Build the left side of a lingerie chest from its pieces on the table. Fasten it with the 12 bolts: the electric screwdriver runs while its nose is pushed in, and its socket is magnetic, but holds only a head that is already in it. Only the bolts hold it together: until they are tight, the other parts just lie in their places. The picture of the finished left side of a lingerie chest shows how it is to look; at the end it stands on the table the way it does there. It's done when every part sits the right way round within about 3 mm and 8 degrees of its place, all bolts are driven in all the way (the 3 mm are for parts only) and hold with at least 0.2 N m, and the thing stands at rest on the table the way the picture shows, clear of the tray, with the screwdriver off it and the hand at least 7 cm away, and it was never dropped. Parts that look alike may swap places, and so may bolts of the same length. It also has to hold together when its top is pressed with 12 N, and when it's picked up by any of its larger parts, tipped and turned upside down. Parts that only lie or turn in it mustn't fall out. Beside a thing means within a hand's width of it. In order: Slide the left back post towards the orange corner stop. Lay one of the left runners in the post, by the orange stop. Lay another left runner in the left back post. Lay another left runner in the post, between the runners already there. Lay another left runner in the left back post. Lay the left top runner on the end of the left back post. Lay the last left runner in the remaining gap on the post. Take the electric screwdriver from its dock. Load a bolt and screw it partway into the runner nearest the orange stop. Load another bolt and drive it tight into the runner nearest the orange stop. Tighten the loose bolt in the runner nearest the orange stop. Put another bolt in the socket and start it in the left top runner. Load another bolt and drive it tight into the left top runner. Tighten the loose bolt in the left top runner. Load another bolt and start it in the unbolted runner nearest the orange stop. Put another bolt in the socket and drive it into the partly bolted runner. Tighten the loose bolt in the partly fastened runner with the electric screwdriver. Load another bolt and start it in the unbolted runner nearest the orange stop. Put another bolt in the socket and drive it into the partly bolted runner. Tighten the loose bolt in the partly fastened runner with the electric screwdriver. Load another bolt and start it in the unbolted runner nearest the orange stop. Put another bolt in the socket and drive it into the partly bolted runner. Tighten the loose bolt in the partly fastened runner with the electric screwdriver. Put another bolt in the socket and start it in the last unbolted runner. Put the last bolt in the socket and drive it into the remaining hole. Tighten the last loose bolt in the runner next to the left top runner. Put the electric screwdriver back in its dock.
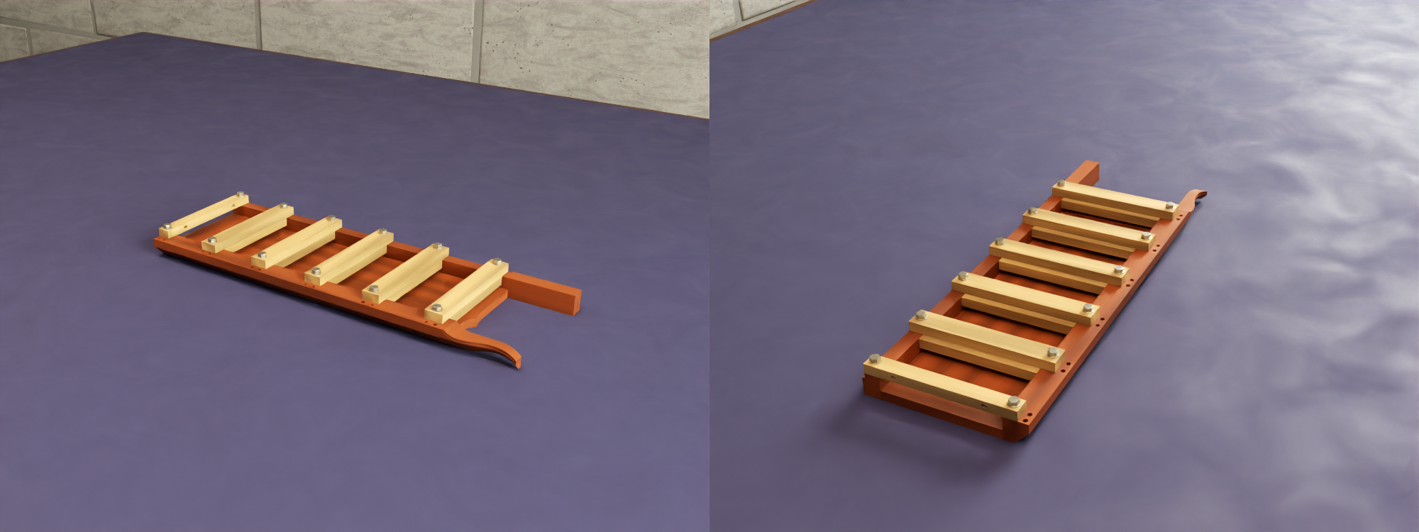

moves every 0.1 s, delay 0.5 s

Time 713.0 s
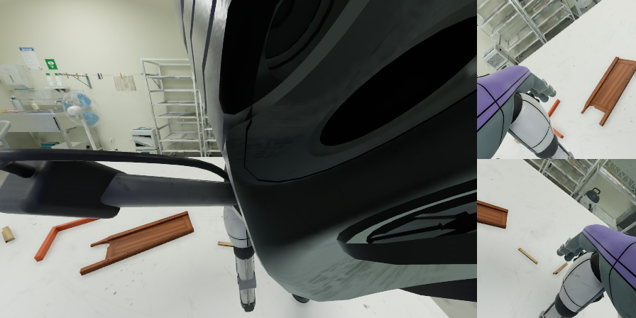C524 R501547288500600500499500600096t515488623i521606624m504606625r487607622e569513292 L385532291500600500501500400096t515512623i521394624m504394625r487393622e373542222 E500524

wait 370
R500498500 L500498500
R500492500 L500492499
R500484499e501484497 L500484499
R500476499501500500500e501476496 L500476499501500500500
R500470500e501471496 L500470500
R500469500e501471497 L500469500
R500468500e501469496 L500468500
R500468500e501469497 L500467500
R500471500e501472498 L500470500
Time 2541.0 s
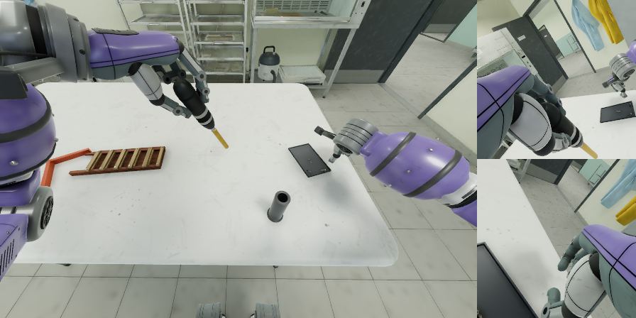C550 R592605347508599510567487573017t517525607i517569608m506544574r490540566e613555260 L480533312536590525435544438021t515475625i524438625m506439626r490457556e405561271 E500550

R500492501500481497500
R500492501500481497500
R500494500499481497500
R499495500499481497500
R498495500499481497500
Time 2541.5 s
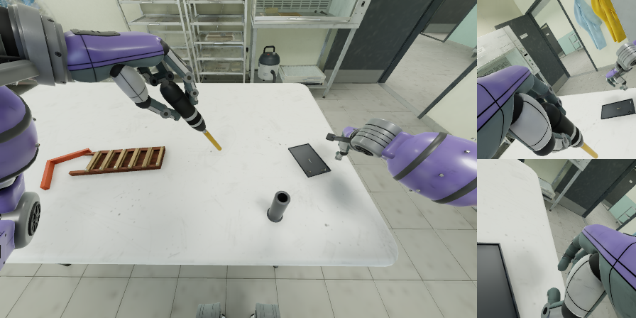C550 R592601348510599514542483589017t517525607i517569608m506544574r490540566e617550256 L478533311536590526436544437021t515475625i524438625m506439626r490457556e404561270 E500550

R497496500499481497500
R497496500498481497500
R497497500498481498500
R497497499498481498500
R496498498498481498500
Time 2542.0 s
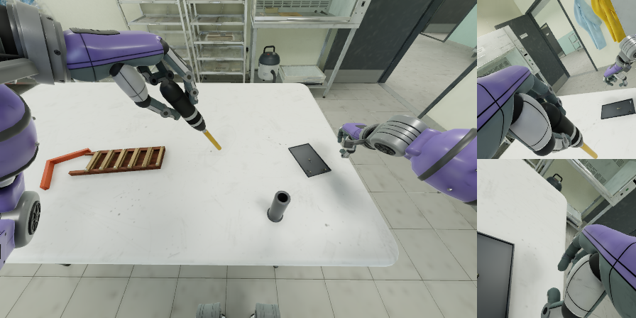C550 R592597348511598516508483598017t517525607i517569608m506544574r490540566e621544251 L478532311536590526436544437021t515475625i524438625m506439626r490457556e404560270 E500550

R494497498498481497500
R494498498498481497500
R494499498498481498500
R495500497498481498500
R494501497497481498500
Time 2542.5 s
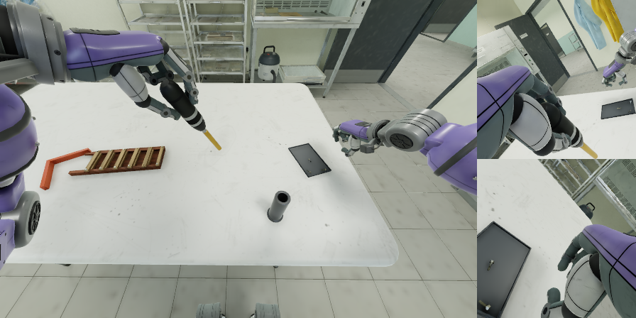C550 R590595348510598517474487596017t517525607i517569608m506544574r490540566e623540250 L478532311536590526436544437021t515475625i524438625m506439626r490457556e404560270 E500550

R494500497497480498500
R494500498497481498500e496499509
R493500498498481498500
R492501497498481498500
R492502496497481499500
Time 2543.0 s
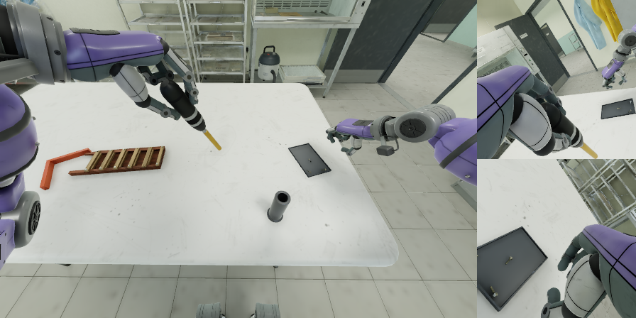C550 R587595347509598516443492582017t517525607i517569608m506544574r490540566e623539251 L478532311536590526436544437021t515475625i524438625m506439626r490457556e404560270 E500550

R492502496497480499500
R492503496497480499500
R492503496497481499500
R491503497497481499500
R491504497497481499500
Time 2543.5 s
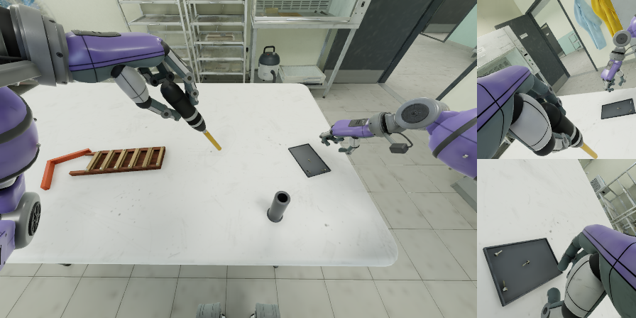C550 R582596345507599514417498555017t517525607i517569608m506544574r490540566e620541257 L478533311536590526436544437021t515475625i524438625m506439626r490457556e404561270 E500550

R491504497497481499500
R491505495497481499500
R491505495497481499500
R491506495497481500500
R491506495497481500500
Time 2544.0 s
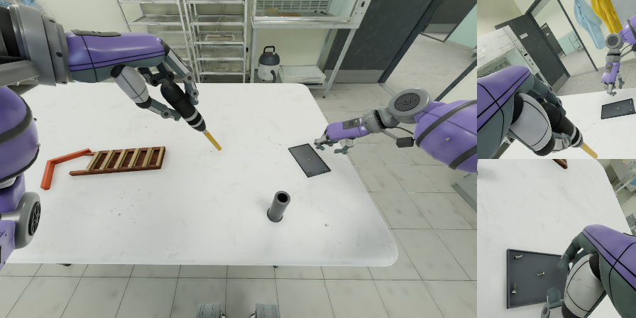C550 R578597343504599511403501523017t517525607i517569608m506544574r490540566e615544264 L478533311536590526436544437021t515475625i524438625m506439626r490457556e404561270 E500550

R490507495497481500500e487500516
R491506496497481500500
R492506496497481500500
R492507496497481500500
R493508496498481500500
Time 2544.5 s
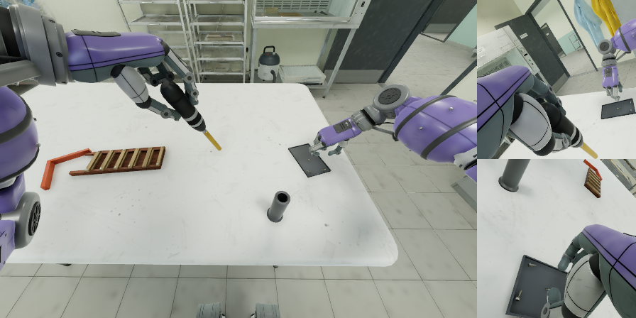C550 R574600341502600508400502492017t517525607i517569608m506544574r490540566e610546270 L478533311536590526436544437021t515475625i524438625m506439626r490457556e404561270 E500550

R494507497498481500500
R494507497497481501500
R495507497497483501500
R496506498498485501500 Lt500477493
R498506499499488500500
